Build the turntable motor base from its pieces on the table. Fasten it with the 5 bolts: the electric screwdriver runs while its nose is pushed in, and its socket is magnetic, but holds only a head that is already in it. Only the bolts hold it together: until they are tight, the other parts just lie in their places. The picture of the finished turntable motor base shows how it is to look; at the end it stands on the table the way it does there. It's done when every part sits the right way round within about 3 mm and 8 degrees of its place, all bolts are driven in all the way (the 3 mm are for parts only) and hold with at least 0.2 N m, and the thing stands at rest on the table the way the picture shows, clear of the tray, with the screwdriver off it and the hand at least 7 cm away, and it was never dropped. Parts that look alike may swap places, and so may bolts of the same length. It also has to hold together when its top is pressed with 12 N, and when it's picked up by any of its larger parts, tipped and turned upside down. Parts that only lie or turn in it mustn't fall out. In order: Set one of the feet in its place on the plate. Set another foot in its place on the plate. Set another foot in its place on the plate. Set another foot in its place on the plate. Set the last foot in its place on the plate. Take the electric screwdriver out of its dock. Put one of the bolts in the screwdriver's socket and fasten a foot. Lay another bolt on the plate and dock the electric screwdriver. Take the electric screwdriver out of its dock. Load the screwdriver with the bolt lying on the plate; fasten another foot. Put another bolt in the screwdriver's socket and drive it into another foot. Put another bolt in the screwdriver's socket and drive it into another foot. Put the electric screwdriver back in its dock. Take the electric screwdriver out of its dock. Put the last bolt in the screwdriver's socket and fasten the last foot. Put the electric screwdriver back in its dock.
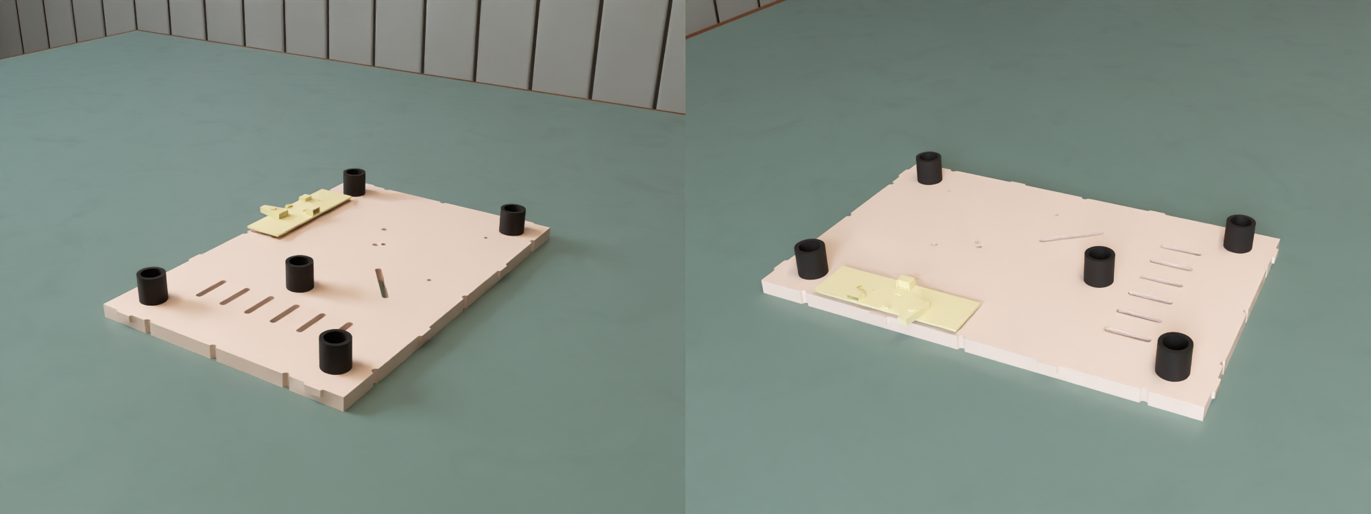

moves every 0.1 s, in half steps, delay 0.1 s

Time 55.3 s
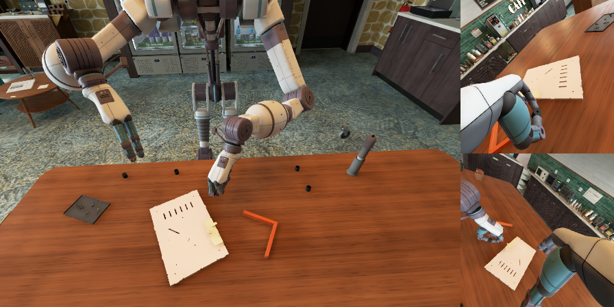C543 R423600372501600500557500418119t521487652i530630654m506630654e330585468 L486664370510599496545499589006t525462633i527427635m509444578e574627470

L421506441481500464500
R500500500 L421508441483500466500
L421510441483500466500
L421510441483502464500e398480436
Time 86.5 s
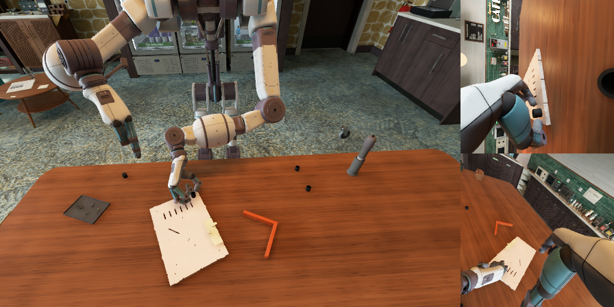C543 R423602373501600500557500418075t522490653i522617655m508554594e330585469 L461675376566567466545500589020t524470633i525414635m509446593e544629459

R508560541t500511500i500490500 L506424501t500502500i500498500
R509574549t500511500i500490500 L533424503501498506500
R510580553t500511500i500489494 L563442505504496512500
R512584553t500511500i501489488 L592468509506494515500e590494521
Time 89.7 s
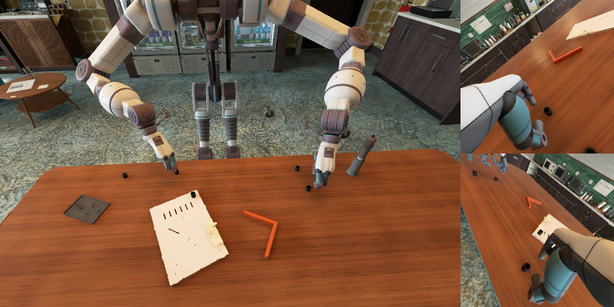C543 R430669411501600500556500417023t524528634i525589635m508554594e328601507 L587669389500600500521500598023t524472633i525412635m509446593e640574511

hold
hold
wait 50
R502502500
R510512501
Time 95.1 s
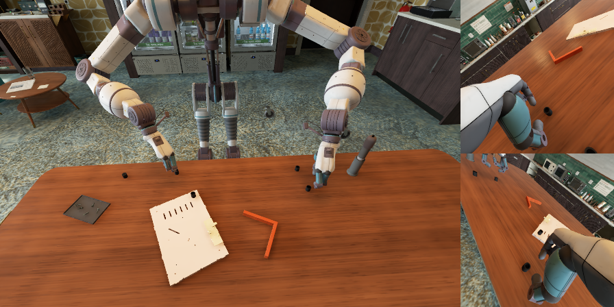C543 R430669411501600500556500417023t524528634i525589635m508554594e328601507 L587669389500600500521500598023t524472633i525412635m509446593e640575511

R516524502
R523534503
R520536501498500502500
R514536500
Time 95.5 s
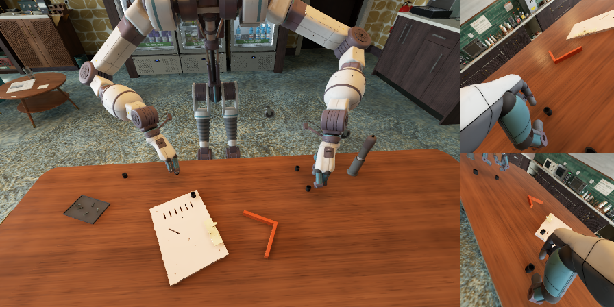C543 R433673411501600500556500417023t524528634i525589635m508554594e331605507 L587669389500600500521500598023t524472633i525412635m509446593e640575511

R506534501
R502528502
R500522502
hold
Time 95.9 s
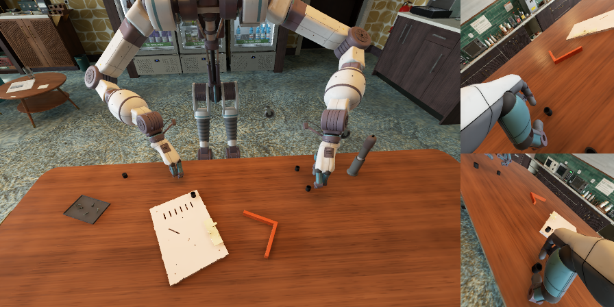C543 R435681411500600500556500417023t524528634i525589635m508554594e334610508 L587669389500600500521500598023t524472633i525412635m509446593e640575511

R500504500
hold
Rt500503500i500496500
Rt501505500i501495500
Ri501495500
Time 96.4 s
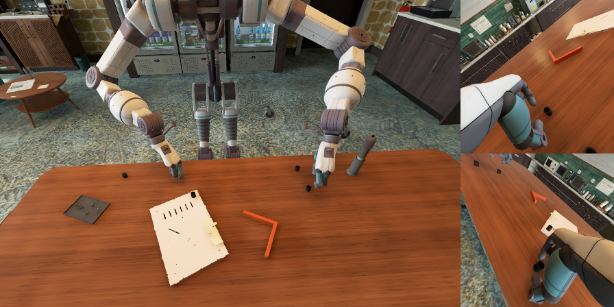C543 R435682411500600499556500417023t524528634i525588635m508554594e335610508 L587669389500600500521500598023t524472633i525412635m509446593e640575511

Ri500495500
Ri500495500
Rt500502499i501495500
Rt500503500i501495500
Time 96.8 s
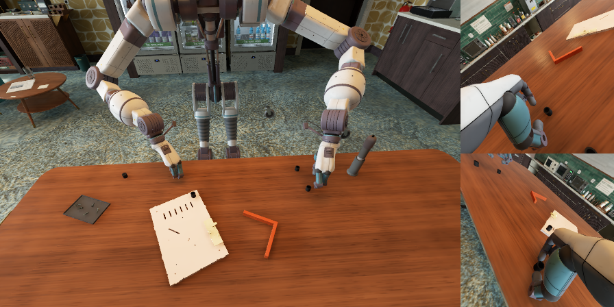C543 R435682411500600499556500417015t525533634i526581635m508554593e335610508 L587669389500600500521500598023t524472633i525412635m509446593e640575511

Rt500503500i501495500
Rt499503500i500495500
Rt499503500i500495500
Rt499504500i500495500
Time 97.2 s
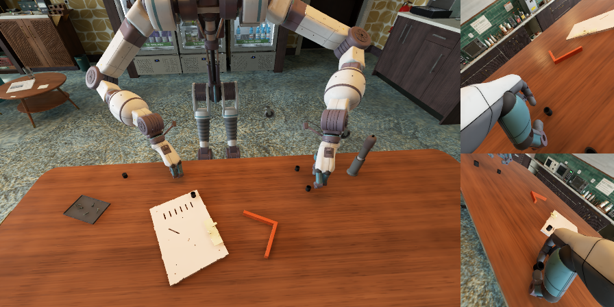C543 R435682411500600499556500417008t524536633i527575635m508554593e335610508 L587669389500600500521500598023t524472633i525412635m509446593e640575511

Rt500500499i500499499m500500499
Rt501502498i501498498m500500497
Rt501504497i501496497m501499496
Rm501500496
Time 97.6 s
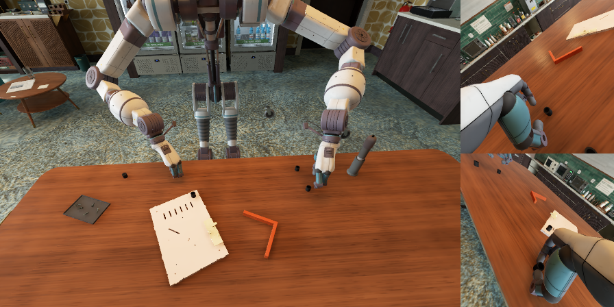C543 R435682411500600499556500417007t524537633i527574635m508554592e335610508 L587669389500600500521500598023t524472633i525412635m509446593e640575511

Rt501505499i501495498m500500496
Rm500500496
Rt501505499i501495498m500500496
Rm500500496
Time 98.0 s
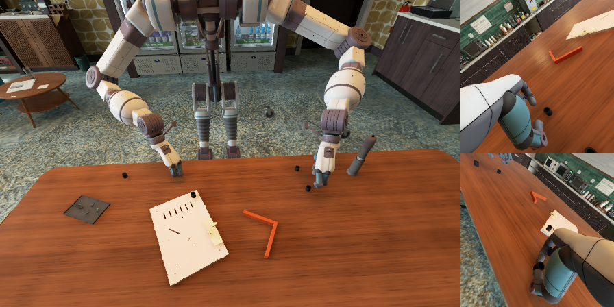C543 R434682411500600499556500417005t524538633i527573635m509554587e335610508 L587669389500600500521500598023t524472633i525412635m509446593e640575511

Ri500494498m500500496
Rm500500496
Rm500500496
Rm500501497
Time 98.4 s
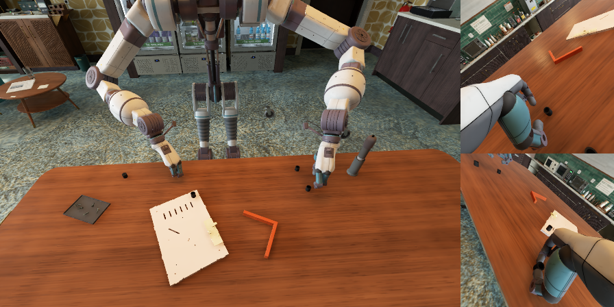C543 R434682411500600499556500417005t524538633i527573635m509554581e335610508 L587669389500600500521500598023t524472633i525412635m509446593e640575511

hold
Rm500502499
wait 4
R500488500
R500472500
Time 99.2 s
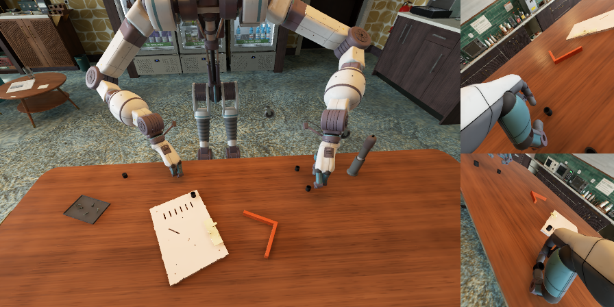C543 R435682411500600499556500417006t524538633i527573635m509556578e335610508 L587669389500600500521500598023t524472633i525412635m509446593e640575511

R500446498
R502426498
R505420479
R508428454502502500500
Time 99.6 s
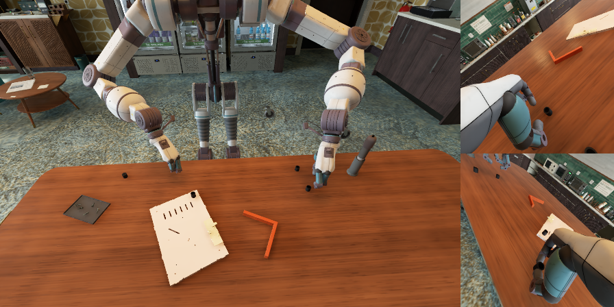C543 R435670411500600499556499417006t524538633i527573635m509556578e332606505 L587669389500600500521500598023t524472633i525412635m509446593e640574511

R511454426502506500500
R517480409500506500500
R520500400500506500500
R520504398500508500500
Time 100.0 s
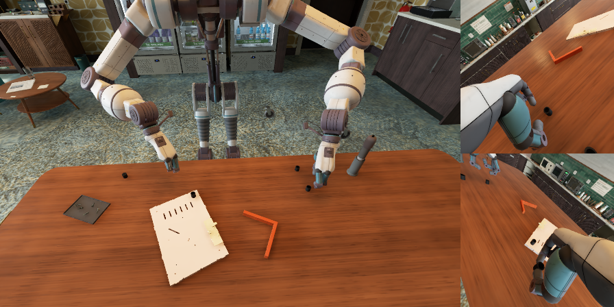C543 R437662398500600500554500416006t524538633i527573635m509556578e336609496 L587669389500600500521500598023t524472633i525412635m509446593e640575511

R520504398500508500500
R522506400498508500500
R520504400498506500500
R520504400498506500500
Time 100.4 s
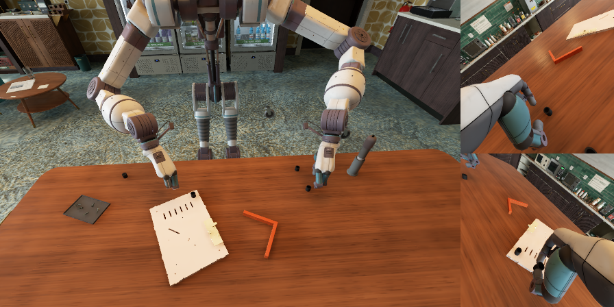C543 R441663375500600500549500413006t524538633i527573635m509556578e350616479 L587669389500600500521500598023t524472633i525412635m509446593e640575511

R518502398498508500500
R520504400498508500500
R520506402498508500500
R520506402498508500500
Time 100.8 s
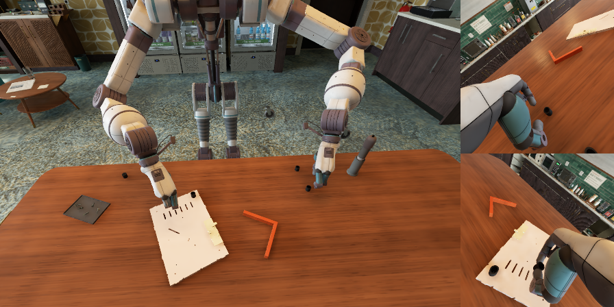C543 R444664357500600501546500411006t524538633i527573635m509556578e359618468 L587669389500600500521500598023t524472633i525412635m509446593e640575511

R520506400498508500500
R520504400498508500500
R520506400498506500500
R522508400496506501500
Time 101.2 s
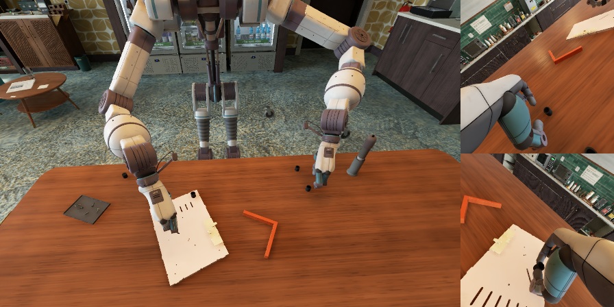C543 R448664337501600501541501409006t524538633i527573635m509556578e373617454 L587669389500600500521500598023t524472633i525412635m509446593e640575511

R520506398496508501500
R520506400498508500500
R517508407498508500500
R516516417496506501500
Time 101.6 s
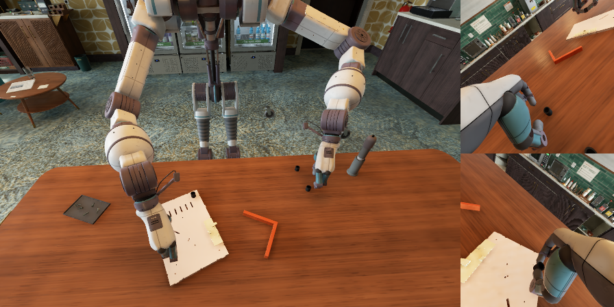C543 R452666314501600501536501407006t524538633i527573635m509556578e391611437 L587669389500600500521500598023t524472633i525412635m509446593e640575511

R509532440496504501500
R506546469
R499548492498502502500
R498534500
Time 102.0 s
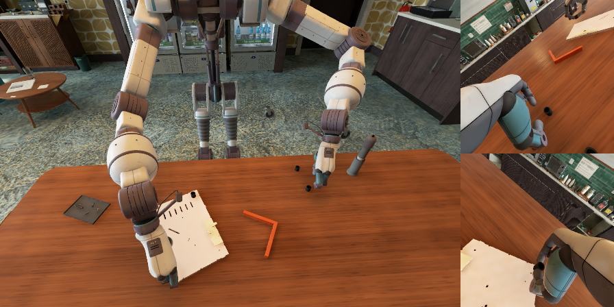C543 R454673304501600501534501406006t524538633i527573635m509556578e400608432 L587669389500600500521500598023t524472633i525412635m509446593e640575511

R498516500
hold
R500504500498500500500
hold
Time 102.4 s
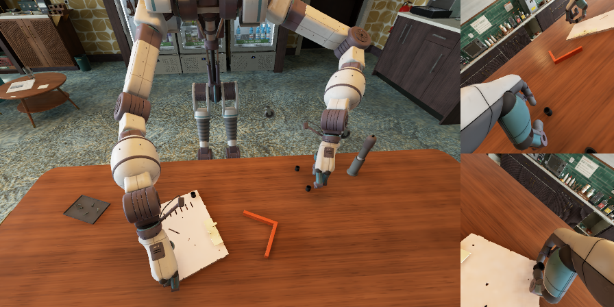C543 R454676304500600500534500406006t524538633i527573635m509556578e400609432 L587669389500600500521500598023t524472633i525412635m509446593e640574511

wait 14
Ri501494497
hold
hold
hold
hold
hold
hold
hold
hold
R500504500
R500508498
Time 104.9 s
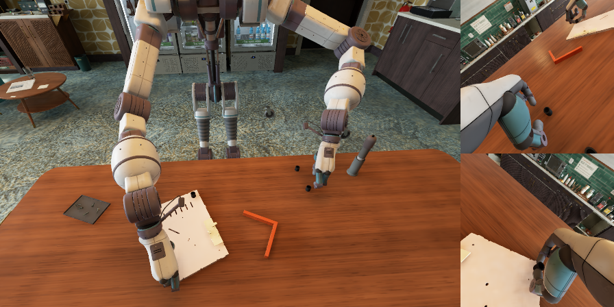C543 R454676304500600500534500406006t524538633i527573635m509556578e400609432 L587669389500600500521500598023t524472633i525412635m509446593e640575511

R500512498
R500512498
R498510498
R498508498
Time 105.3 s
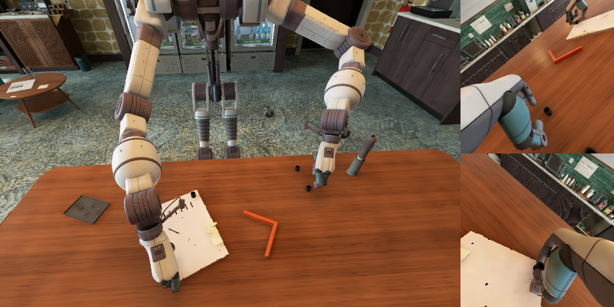C543 R454678303500600500534500406006t524538633i527573635m509556578e401609432 L587669389500600500521500598023t524472633i525412635m509446593e640575511

hold
R500504500t501504499i501495497
R500504500t500502500i500498499
Rt500499500i500501500
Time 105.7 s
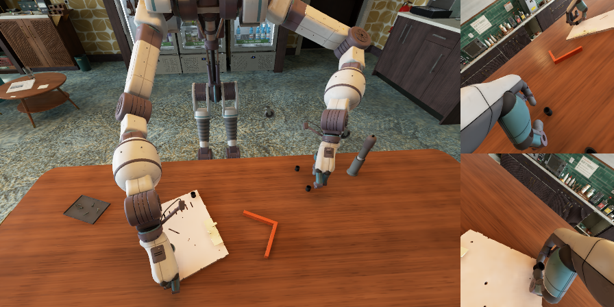C543 R454679303500600500534500406006t524538633i527572635m509556578e402609432 L587669389500600500521500598023t524472633i525412635m509446593e640575511

hold
Ri500501500
Rt500499500i500501500
Rt500497500i500502500
Rt500493501i499508500m500499503
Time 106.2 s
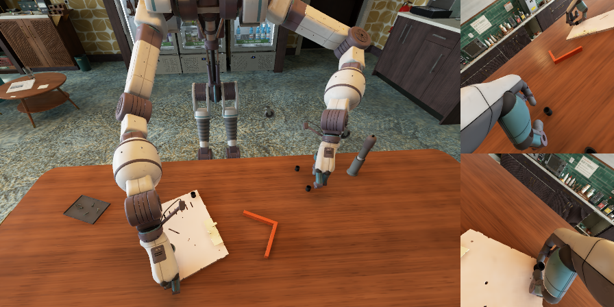C543 R454680303500600500534500406010t524535633i527575635m509556578e402609432 L587669389500600500521500598023t524472633i525412635m509446593e640575511

R500500500t500491500i498512500m500498508
Rt500494500m500498509
Rt500499500m500499509
Rt500502500m500500506
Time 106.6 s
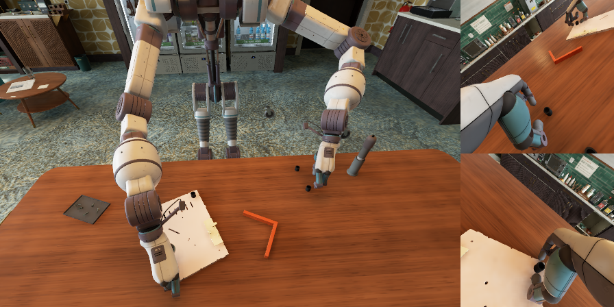C543 R454680303500600500534500406022t524527633i525586635m509554587e402609432 L587669389500600500521500598023t524472633i525412635m509446593e640575511

Rm500500504
hold
Rm500500502
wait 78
R500492500 L495504497
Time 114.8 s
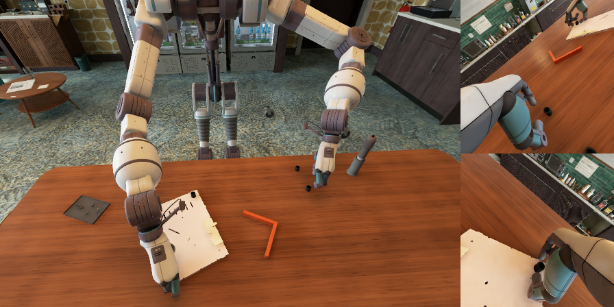C543 R454680303500600500534500406020t524530633i525587635m509554593e402609432 L587669389500600500521500598023t524472633i525412635m509446593e640575511

R500476500e486492498 L489516494
R498452500 L482528488
R498426502 L478536487
R488418516503500495500t500498500i500502500 L480538487500498500500
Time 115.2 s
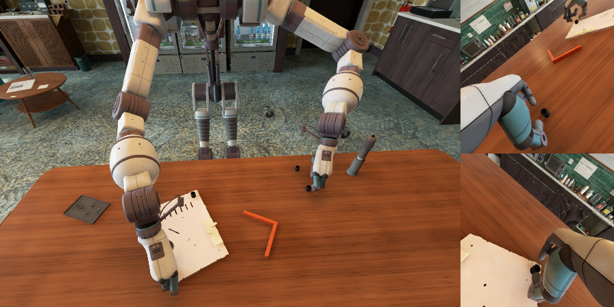C543 R454673303500600499534499406020t524530633i525587635m509554593e399608432 L584673387500600500521500598023t524472633i525412635m509446593e638578510

R465428537505498491500 L487538492
R442456561508496487500 L493534497
R428484575510494482500 L496528501
R425502580511494480500 L498516500t500497500i500503500
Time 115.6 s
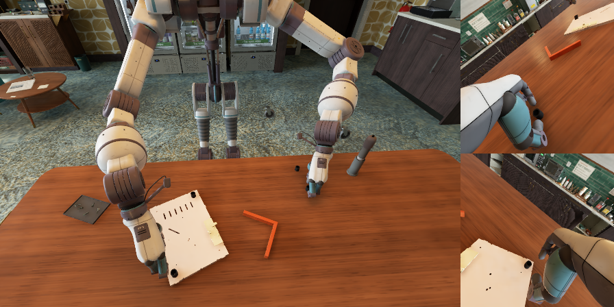C543 R446661312506600502535500406023t524528633i525589635m509554593e388609437 L582680386500600500520500598023t524472633i525412635m509446593e635584508

R425510582511494480500 L500508500t500495500i500505500
R425510580513494480500
R425512582514492482500 L500502500i500505500
R423512582512492482500 Li500505500
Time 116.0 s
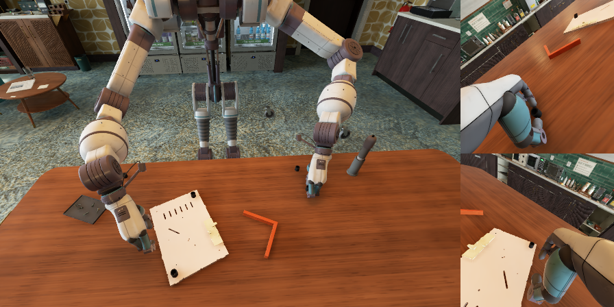C543 R432662328518598509539501408023t524528633i525589635m509554593e371613451 L582681386500600500520500598016t524468633i526416635m509446593e634586507

R423512582511494480500 Lt500499500
R423510580511494480500e429494569 Lt500498500i500505500
R425510580511494480500 Lt500497500i500505500
R425508582511494480500 Lt500496500
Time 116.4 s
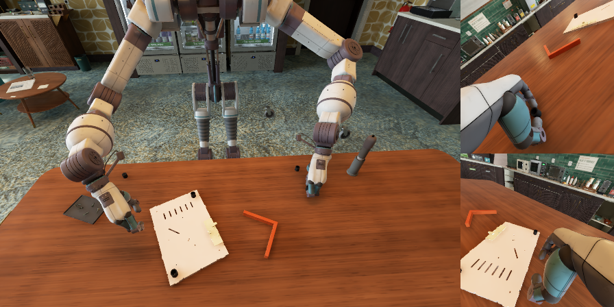C543 R416663347531594516544501410023t524528633i525589635m509554593e353612469 L582681386500600500520500598010t524465633i526423635m509446593e634586508

R425510582513494480500 Lt500496500i500505500
R425510582512494482500 Lt500496500i500505500
R427510579512494482500 Lt500501500i500501500
R427512581512494482500 Lt500499498i500501498m500500499
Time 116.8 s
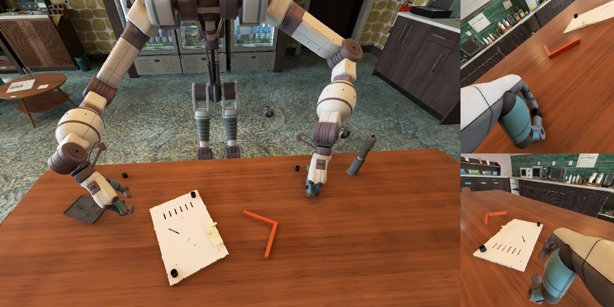C543 R404665362540589523547501412023t524528633i525589635m509554593e345611480 L582682386500600500520500598006t524463634i527426636m509446593e634586508

R427512579511494480500 Lt501496497i501503497m500501496
R425512580511494480500 Li501504498
R425512580511494480500 Lt501494499i501505499m500500496
R425510580514492482500 Lm500500496
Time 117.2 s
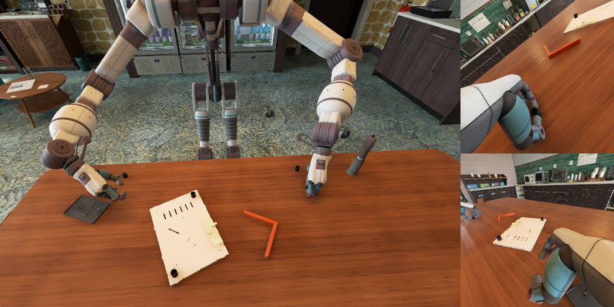C543 R390666378550581530550501414023t524528633i525589635m509554593e337609493 L582682386500600500520500598005t524462632i527426635m509446589e634586508

R425514582514492482500 Li501505498m500500496
R425512582512494482500 Li501506497m500500496
R427514581512494482500 Lm500500496
R437520570510494484500 Lm500500496
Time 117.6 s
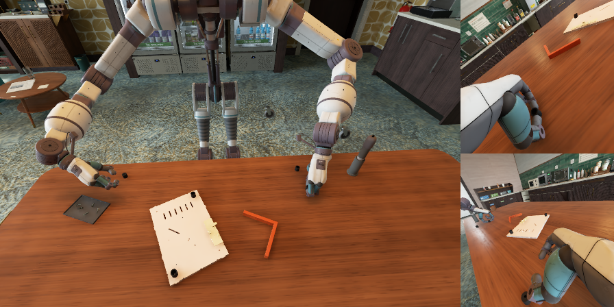C543 R374668397559572538554500416023t524528633i525589635m509554593e332606506 L582682386500600500520500598005t524462633i527427635m509446583e634586507

R457534549506496489500 Lm500500496
R478544527505498493500 Lm500499497
R492540511
R498526502 Lm500498499
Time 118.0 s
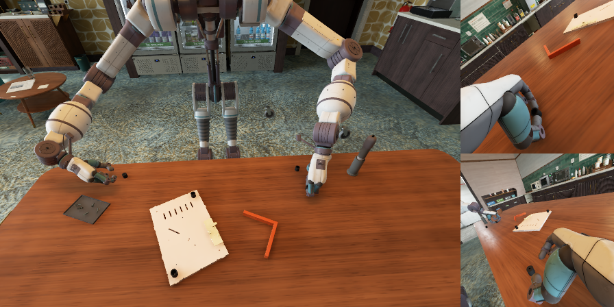C543 R368675404562567541556499417023t524528633i525589635m509554593e333608507 L582682386500600500520500598005t524462633i527427635m509445579e634586508

hold
R498504500
hold
hold
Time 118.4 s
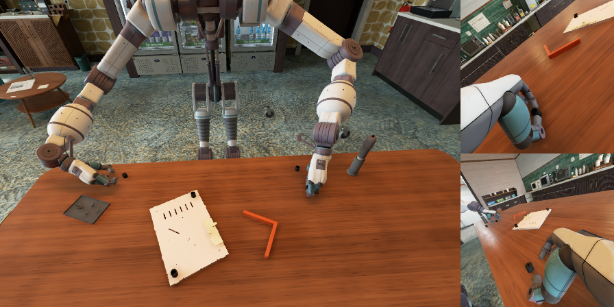C543 R368677404562567541556500417023t524528633i525589635m509554593e334609507 L582682386500600500520500598006t524462633i527427635m509444579e634586507

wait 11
L500498500i501505498
L500486500
L500470500
L500444500
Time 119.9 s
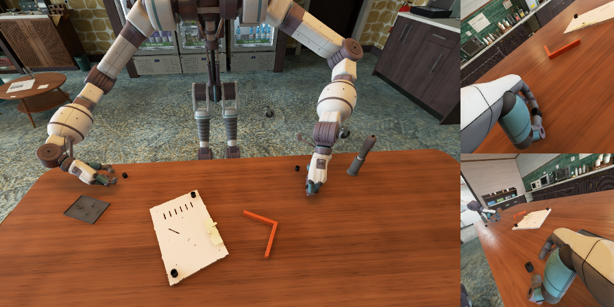C543 R368677404562567542556500417023t524528633i525589635m509554593e334609507 L582680386500600500520500598006t524462633i527427635m509444579e634585508

L496422499
L479416483
R500500500 L455430468
L435460453e476528449
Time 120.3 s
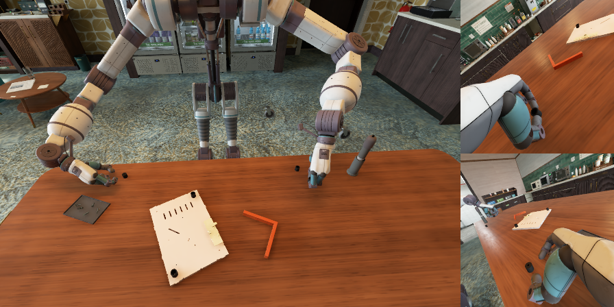C543 R368676404562567542556500417023t524528633i525589635m509554593e334609507 L578664383500600500520500598006t524462633i527427635m509444579e637580506

L423484443
L414502438
L412506440
L414504440
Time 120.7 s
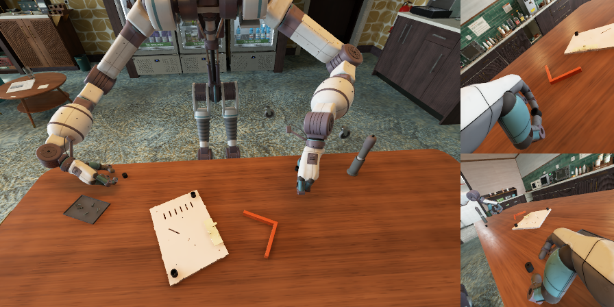C543 R368677404562567542556500417023t524528633i525589635m509554593e334609507 L561663371499600500520500598006t524462633i527427635m509444579e627591493

L415504442
L414506440
L414504438t501495498
L414504438e435534429
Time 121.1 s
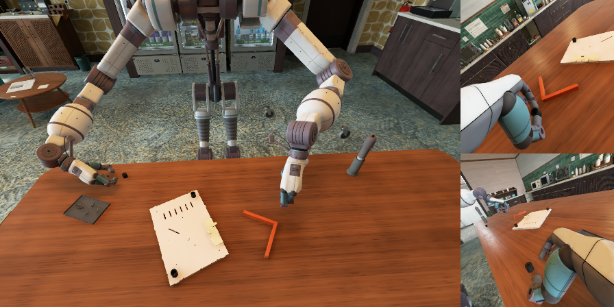C543 R368677404562567542556500417023t524528633i525589635m509554593e334609507 L544664359500600501520500598006t524462633i527427635m509444579e614602480

L414504440
L415504442
L415502442
L415504442
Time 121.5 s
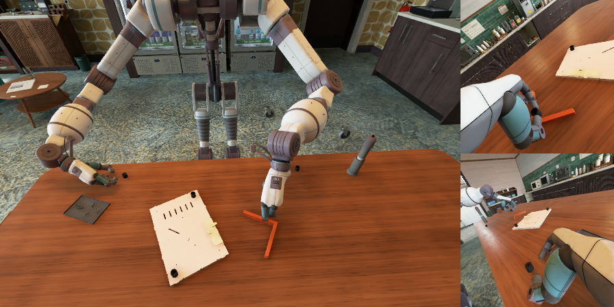C543 R368676404562567542556500417023t524528633i525589635m509554593e334609507 L529664349500600500520500598006t524462633i527427635m509444579e604606469

L415506442
L414504440
L414504440e420502437
L415506442
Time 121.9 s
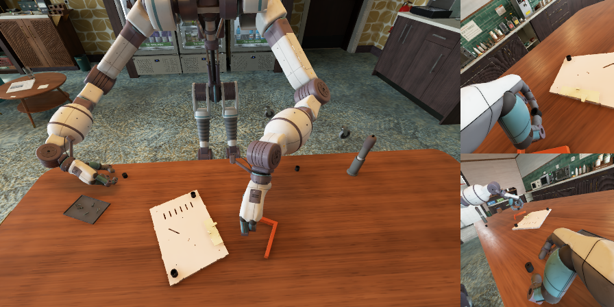C543 R368677404562567542556500417023t524528633i525589635m509554593e334609507 L511665337500600501520499598006t524462633i527427635m509444579e587610457

L417504441
L421510445
L428518450
L450532465
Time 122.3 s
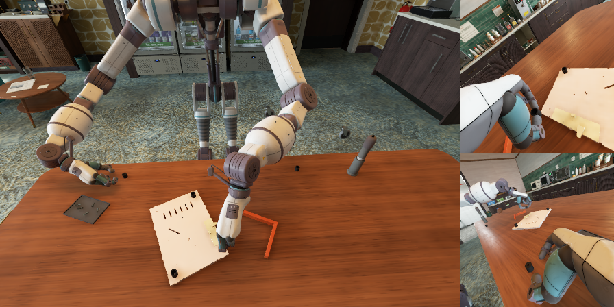C543 R368677404562567542556500417023t524528633i525589635m509554593e334609507 L494667325500600501520499598006t524462633i527427635m509444579e570609445

L473546482
L493546495
L502534500
L502518502
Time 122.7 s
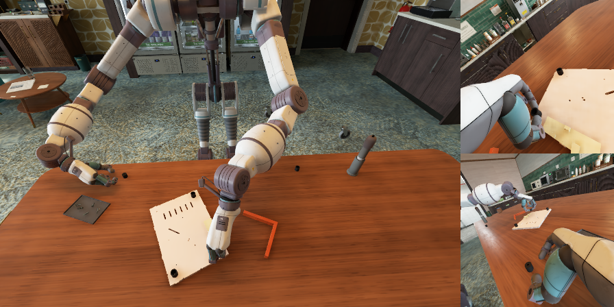C543 R368677404562567542556500417023t524528633i525589635m509554593e334609507 L489675322500600501520499598006t524462633i527427635m509444579e560610442

L500508502500500500500
hold
hold
hold
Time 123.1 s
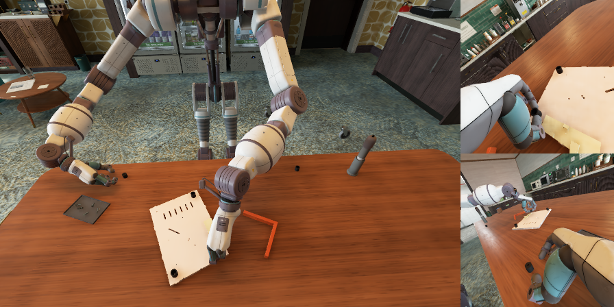C543 R368677404562567542556500417023t524528633i525589635m509554593e334609507 L489676322500600500520500598006t524462633i527427635m509444579e560611442

L502500500
hold
hold
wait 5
Li500506498
